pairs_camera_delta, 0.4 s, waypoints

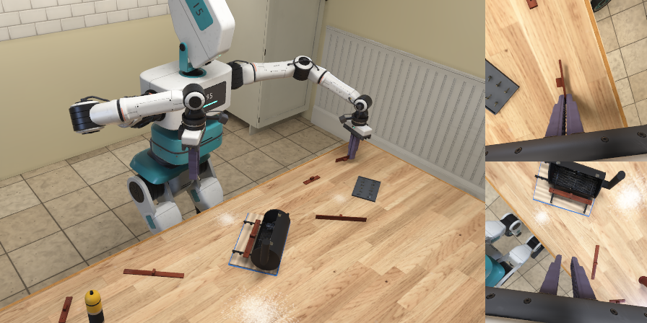R -150 35 1394, -6 83 55, -11 54 -83, 21. L 485 -26 2006, -6 83 55, -46 -51 72, 4. Base. Camera 1094, 6 -83 -55

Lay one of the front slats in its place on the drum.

R: position x=+49 y=+14 z=+50 rotation rx=+2.7 ry=-18.8 rz=-20.6 | L: position x=-108 y=+23 z=-117 rotation rx=-1.2 ry=+15.5 rz=+10.4 grip=-4 | base forward=+0 left=+0 turn_left=+0.0
